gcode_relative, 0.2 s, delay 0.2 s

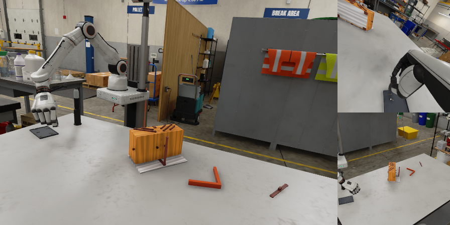R 644 168 61, -10 17 -98, 51 85 9, 0, tips 24 55 154, 26 76 156, 9 62 101, -14 58 90, -30 56 81. Base. Camera 1133 1188 503, -81 -51 -30, -55 83 10

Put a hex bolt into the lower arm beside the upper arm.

G91 G1 X-17.1 Y40.6 Z14.4 A-0.1 B-1.7 C5.5 S0.0
